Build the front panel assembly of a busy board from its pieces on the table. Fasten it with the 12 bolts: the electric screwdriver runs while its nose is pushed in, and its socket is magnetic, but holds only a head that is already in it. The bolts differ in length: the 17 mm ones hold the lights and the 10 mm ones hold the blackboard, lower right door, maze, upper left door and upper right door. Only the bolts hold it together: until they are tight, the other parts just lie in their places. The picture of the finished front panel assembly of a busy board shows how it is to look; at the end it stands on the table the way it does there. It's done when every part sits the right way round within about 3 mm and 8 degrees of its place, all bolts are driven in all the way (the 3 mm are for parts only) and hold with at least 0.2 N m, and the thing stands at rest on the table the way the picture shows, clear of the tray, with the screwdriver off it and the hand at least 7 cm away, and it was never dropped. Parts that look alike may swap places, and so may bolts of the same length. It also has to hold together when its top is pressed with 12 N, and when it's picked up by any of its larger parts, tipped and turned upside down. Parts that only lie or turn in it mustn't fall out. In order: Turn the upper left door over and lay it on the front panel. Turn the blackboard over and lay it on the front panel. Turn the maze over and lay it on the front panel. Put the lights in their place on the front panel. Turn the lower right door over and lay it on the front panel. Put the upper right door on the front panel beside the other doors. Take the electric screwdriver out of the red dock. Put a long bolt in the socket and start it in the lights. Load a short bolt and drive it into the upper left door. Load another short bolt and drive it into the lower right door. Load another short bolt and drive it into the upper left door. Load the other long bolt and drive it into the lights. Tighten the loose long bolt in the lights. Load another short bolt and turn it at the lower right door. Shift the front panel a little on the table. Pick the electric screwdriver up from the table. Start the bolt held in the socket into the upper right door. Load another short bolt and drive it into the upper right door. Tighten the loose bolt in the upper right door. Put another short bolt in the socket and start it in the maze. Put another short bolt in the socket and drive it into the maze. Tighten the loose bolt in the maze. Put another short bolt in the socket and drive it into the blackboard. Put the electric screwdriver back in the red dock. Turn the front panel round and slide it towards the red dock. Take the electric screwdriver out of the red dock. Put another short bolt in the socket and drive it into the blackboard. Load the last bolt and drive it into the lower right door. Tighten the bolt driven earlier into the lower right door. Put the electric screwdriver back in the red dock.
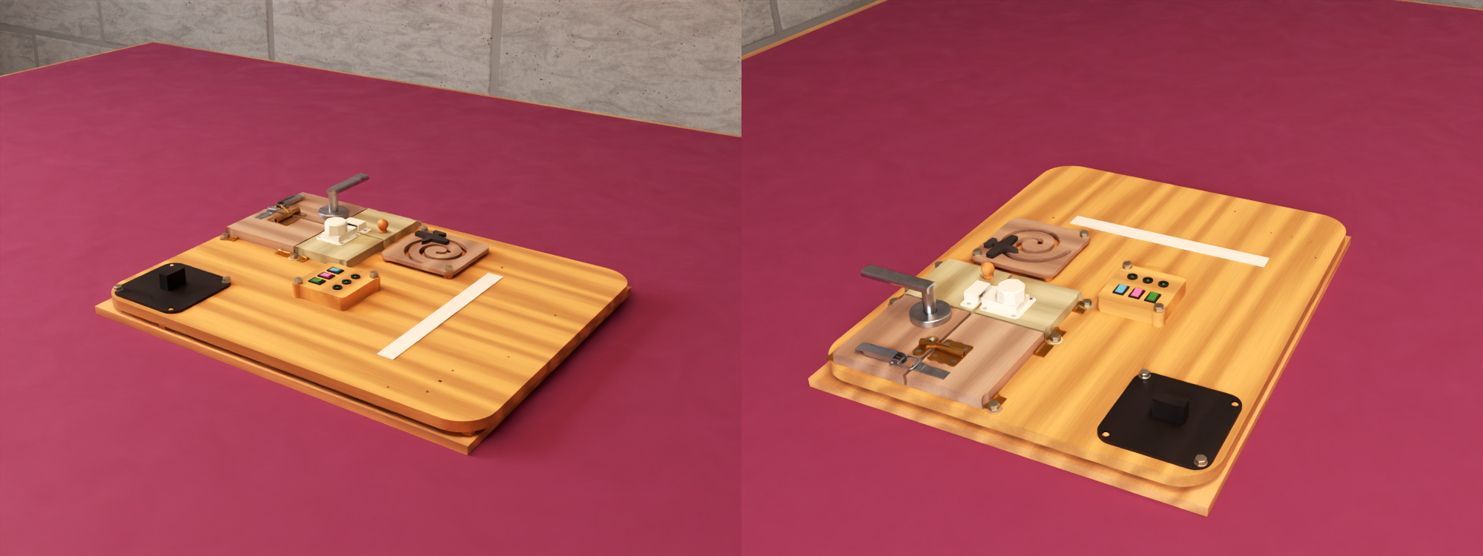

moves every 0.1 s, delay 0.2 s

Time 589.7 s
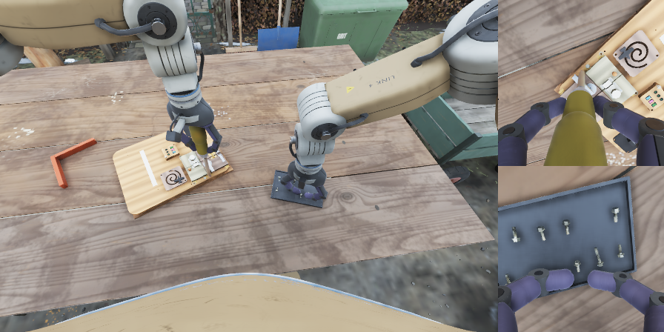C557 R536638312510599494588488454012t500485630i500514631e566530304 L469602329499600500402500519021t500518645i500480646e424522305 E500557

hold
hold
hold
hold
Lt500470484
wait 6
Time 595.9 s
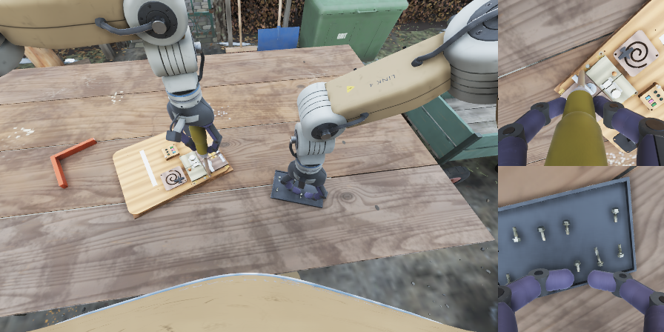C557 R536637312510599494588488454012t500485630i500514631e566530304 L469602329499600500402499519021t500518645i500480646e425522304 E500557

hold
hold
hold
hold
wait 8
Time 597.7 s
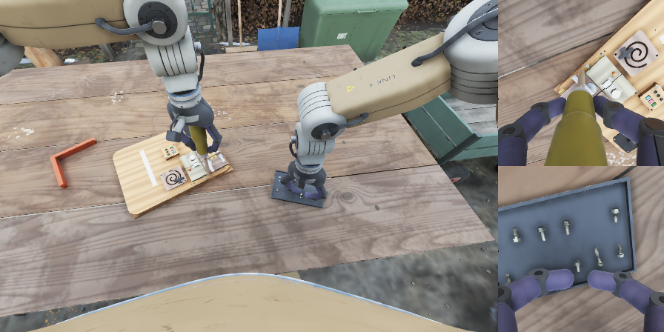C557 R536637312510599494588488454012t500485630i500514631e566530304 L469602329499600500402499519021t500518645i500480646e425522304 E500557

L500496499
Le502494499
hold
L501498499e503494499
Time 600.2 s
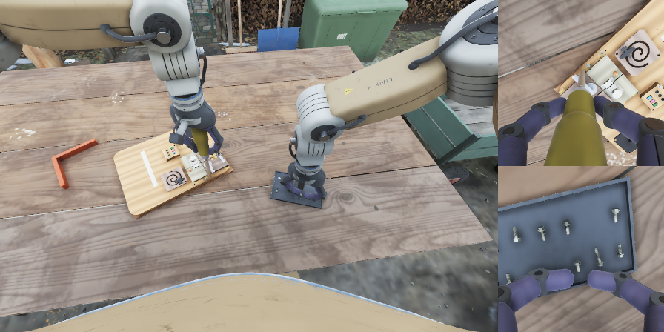C557 R536639312510599494588488454012t500485630i500514631e566531304 L470604329499600500402499519022t500518646i500480646e426520304 E500557

L498499499
L499499498
L499499497
L500499497
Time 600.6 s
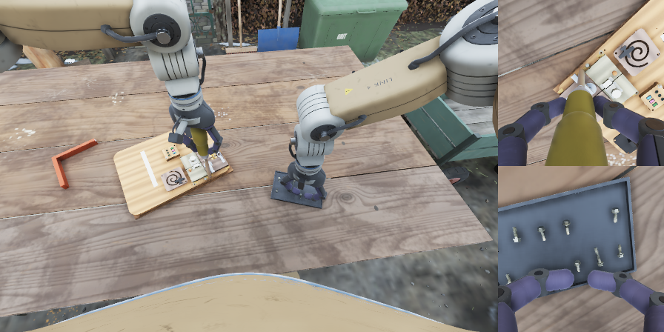C557 R536639312510599494588488454012t500485630i500514631e566531304 L469604330499600499402499519022t500518646i500480646e425521304 E500557

L500499497
L501499497
L501499498
L501499499
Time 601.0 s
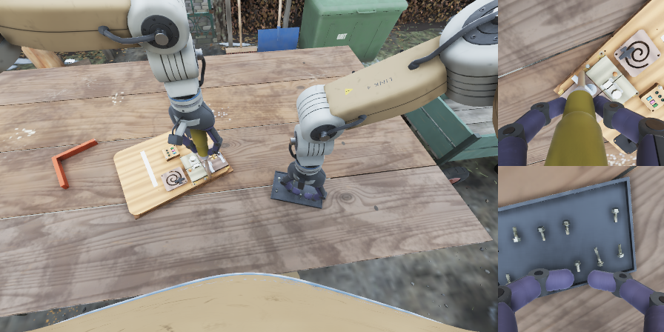C557 R536639312510599494588488454012t500485630i500514631e566531304 L469605329499600500402499519022t500518646i500480646e425521304 E500557

L500499500
hold
hold
hold
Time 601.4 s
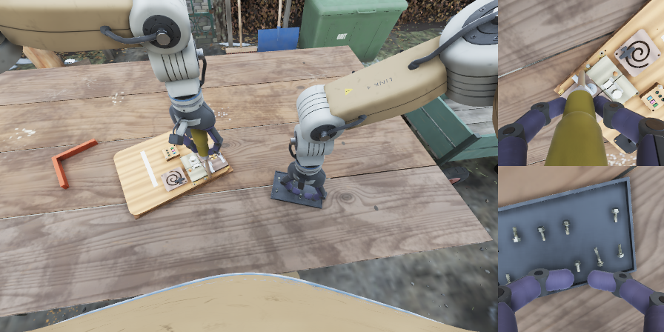C557 R536639312510599494588488454012t500485630i500514631e566531305 L469605330499600500402499519022t500518646i500480646e425521304 E500557

hold
Le499515502
hold
L500501499
L500504499
L500506498
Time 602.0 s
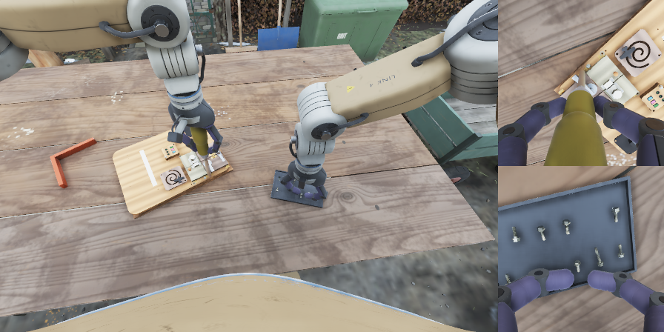C557 R536637312510599494588488454012t500485630i500514631e566530304 L469603329499600499402499519022t500518646i500480646e425523305 E500557

L499507498
L499507498
L499509498
L499510498t500469483i500543474
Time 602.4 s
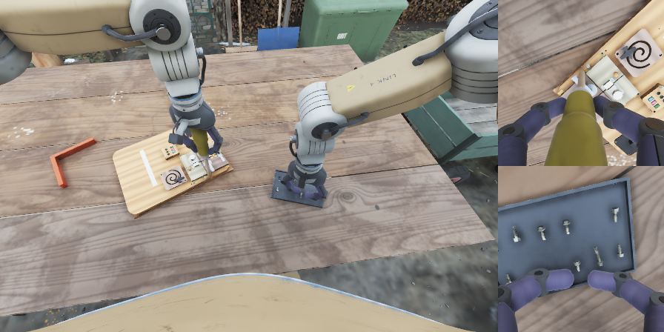C557 R536637312510599494588488454012t500485630i500514631e566530305 L469604330499600500402499519021t500518646i500480646e425524305 E500557

hold
L499511498
hold
hold
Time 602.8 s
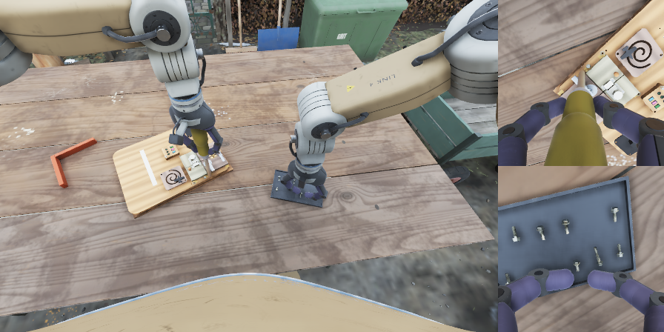C557 R536637313510599494588488454012t500485630i500514631e566530305 L469605330499600500402499519021t500518645i500480646e425524305 E500557

L498511498
hold
hold
L499511498
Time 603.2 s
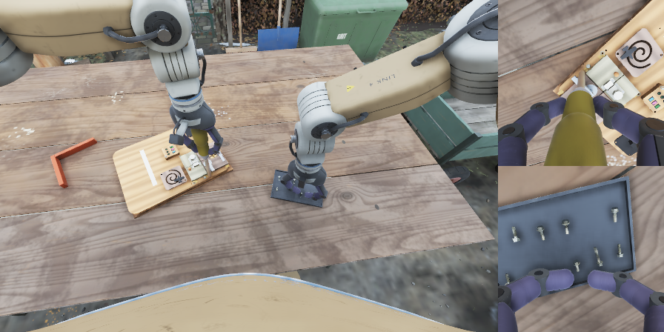C557 R536637313510599494588488454012t500485630i500514631e566530305 L469605330499600500402499519021t500518645i500480646e425524306 E500557

hold
hold
L499511498
hold
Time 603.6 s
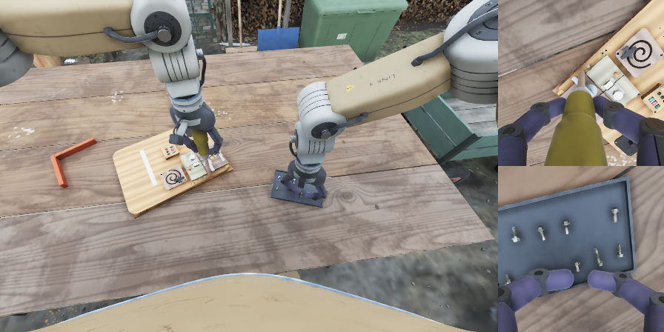C557 R536637313510599494588488454012t500485630i500514631e566530305 L469605330499600500402499519021t500518645i500480646e425524306 E500557

hold
L499512498
hold
L499511497
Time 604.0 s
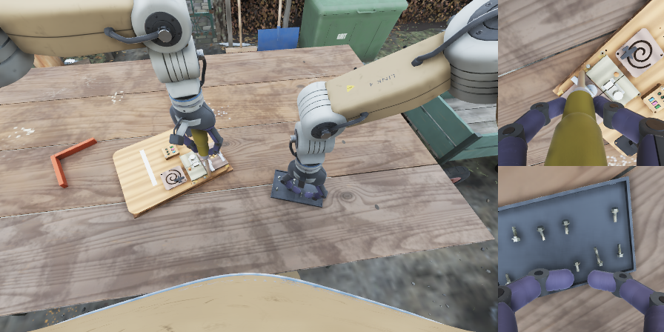C557 R536637313510599494588488454012t500485630i500514631e566530305 L469605330499600500402499519021t500518645i500480646e425524306 E500557

hold
L498511498
hold
L499511498
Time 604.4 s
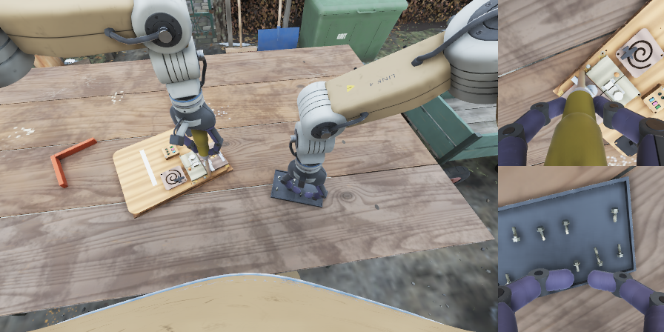C557 R536637313510599494588488454012t500485630i500514631e566530305 L469605330499600500402499519021t500518645i500480646e425524306 E500557

hold
L499512498
hold
L499511498
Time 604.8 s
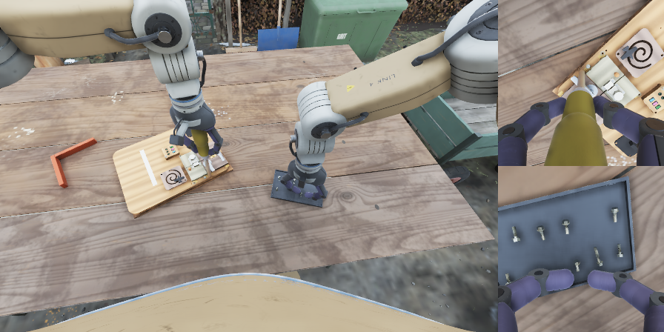C557 R536637313510599494588488454012t500485630i500514631e566530305 L469605330499600500402499519021t500518645i500480646e425525306 E500557

hold
hold
hold
hold
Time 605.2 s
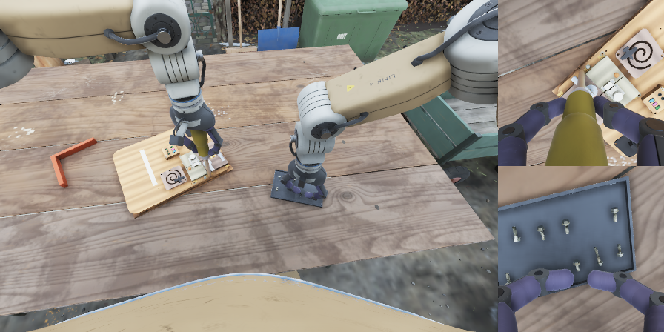C557 R536637313510599494588488454012t500485630i500514631e566530305 L469606330500600500402500518022t500518645i500480646e425525306 E500557

hold
Le501513502
hold
hold
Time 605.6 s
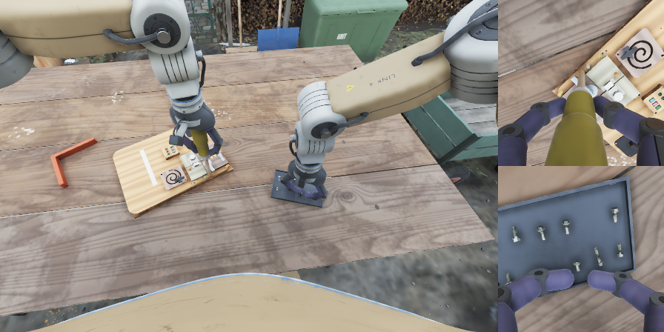C557 R536637313510599494588488454012t500485630i500514631e566530305 L469606330500600500402500519022t500518645i500480646e425525306 E500557

hold
hold
hold
hold
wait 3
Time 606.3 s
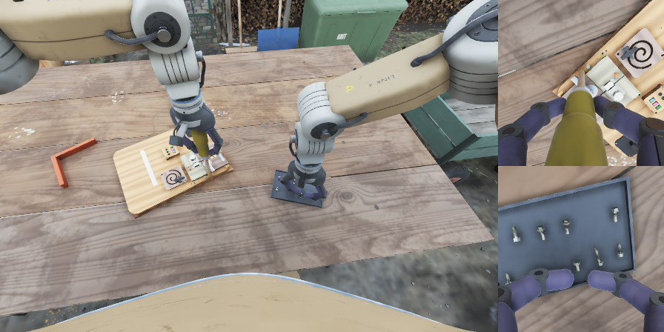C557 R536637313510599494588488454012t500485630i500514631e566530305 L469606330500600500402500519022t500518645i500480646e425527306 E500557

hold
hold
hold
hold
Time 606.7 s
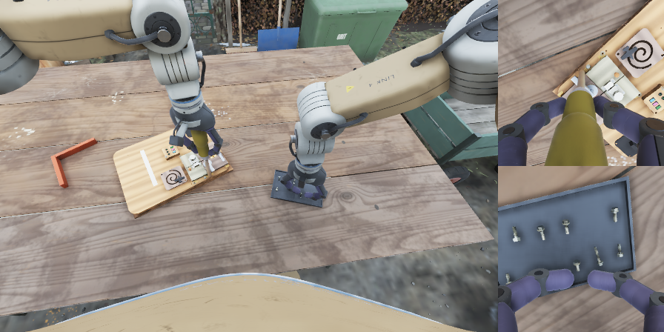C557 R536637313510599494588488454012t500485630i500514631e566530305 L469606330500600500402500519022t500518645i500480646e425527306 E500557

hold
hold
hold
hold
hold
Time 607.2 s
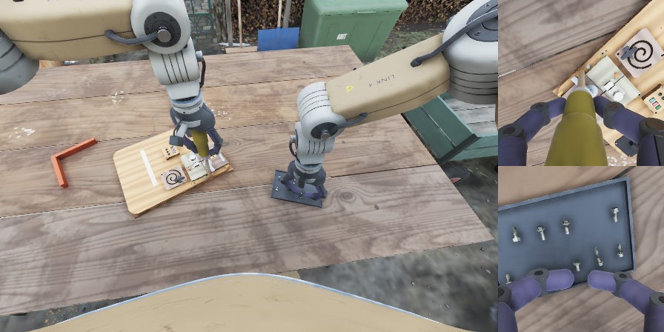C557 R536637313510599494588488454012t500485630i500514631e566530305 L469606330500600500402500519022t500518645i500480646e425527306 E500557

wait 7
L499508498
L500501498e502496499
L500495499
L500495499e502492499
hold
L500499498
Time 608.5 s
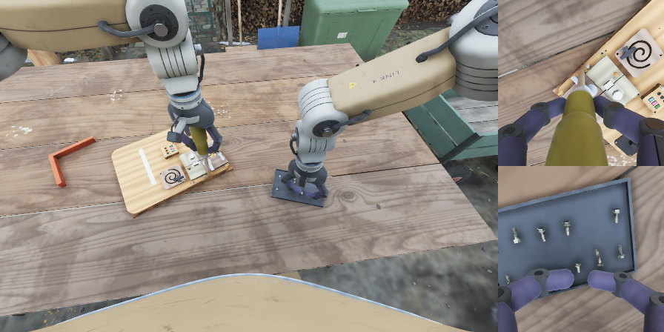C557 R536636312510599494588488454012t500485630i500514631e567529304 L469603330500600500402500519022t500518645i500480646e425523305 E500557

hold
hold
hold
hold
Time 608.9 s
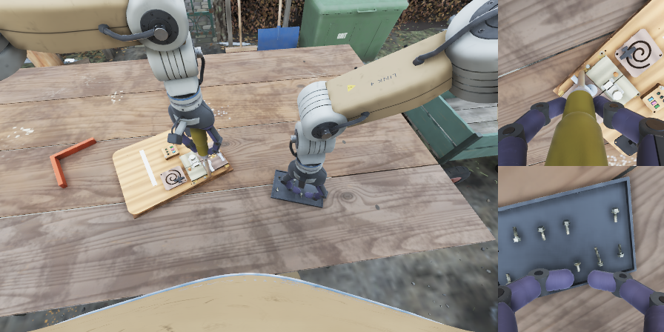C557 R536637312510599494588488454012t500485630i500514631e566529304 L469604329500600500402500519022t500518645i500480646e425523305 E500557

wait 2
Lt500474487i500537480
Lt500480492i500529487
Lt500486495i500521492
L500497499t500490497i500515495
Lt500492498i500511497e503494499
L500497499t500493498i500509497
L500496498t500494498i500507498e504493499
Lt500495498i500506498
L500497498500500501500i500505498e506495499
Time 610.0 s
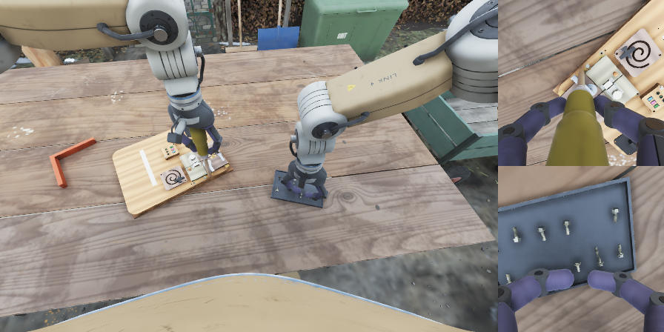C557 R536637312510599494588488454012t500485630i500514631e566529304 L469604329500600500402500519024t500520647i500479647e425521304 E500557

L500498498499500501500t500496499
L500497499499500501500i500505499e509494499
L500497499499500502500t500497499i500504499
L500498499e508495499
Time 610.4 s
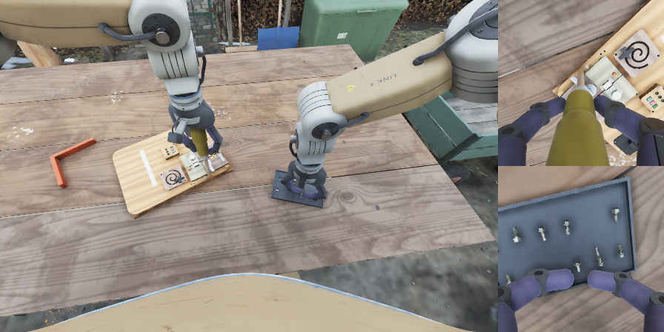C557 R536637312510599494588488454012t500485630i500514631e566529304 L469603329499600499402499519025t500520646i500478647e426519304 E500557

L500499499
L500500498e504497499
Li500504499
L500500498e504497499
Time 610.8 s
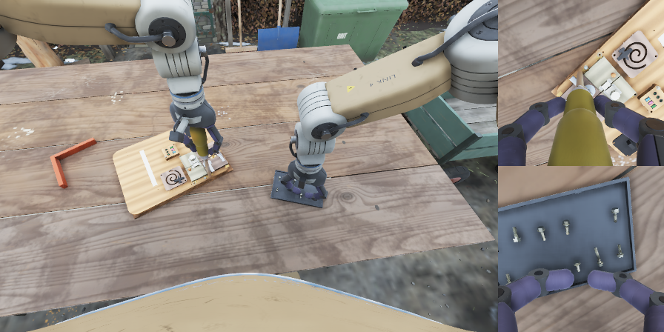C557 R536637312510599494588488454012t500485630i500514631e566530304 L469604330497600498402497519026t500520647i500478647e428517303 E500557

L500501499t500497499
L500501499
hold
Le503500500
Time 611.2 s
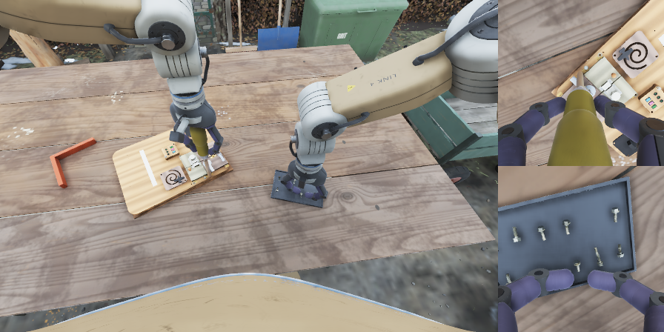C557 R536637312510599494588488454012t500485630i500514631e566530304 L469604330497600498402497519026t500520646i500478647e429515303 E500557

hold
hold
hold
Li500503499
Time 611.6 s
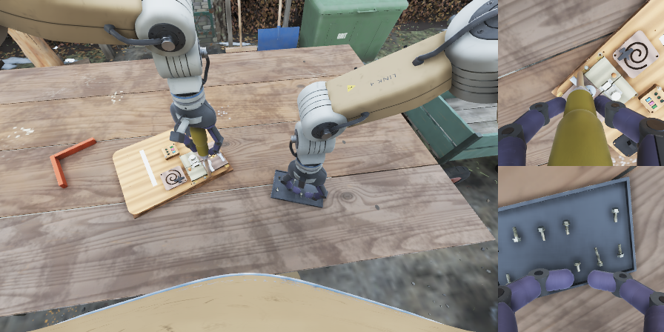C557 R536637312510599494588488454012t500485630i500514631e566530305 L469604330497600498402497519026t500520646i500478647e429514303 E500557

hold
hold
hold
hold
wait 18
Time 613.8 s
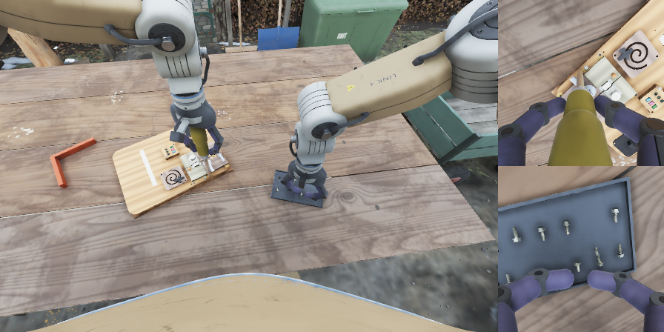C557 R536637312510599494588488454012t500485630i500514631e566530304 L469604330497600498402497519026t500520646i500478647e429514303 E500557

hold
hold
L500501499
Lt500499500i500501500
Lt500501500i500499500
Lt500503500i500497500
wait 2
Lt500503500
Lt500504500i500498500
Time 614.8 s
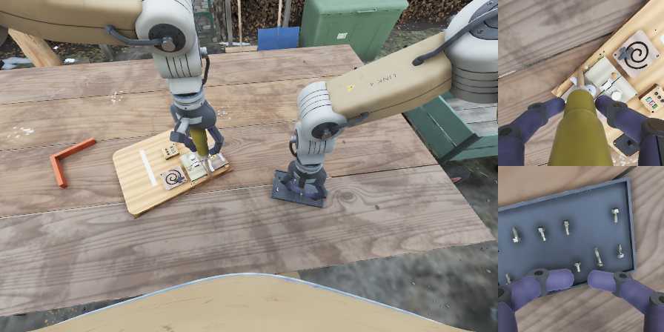C557 R536637312510599494588488454012t500485630i500514631e566530304 L469604330497600498402497519031t500523646i500476647e429514303 E500557

Lt500503500i500499500
hold
Lt500501500i500499500
hold
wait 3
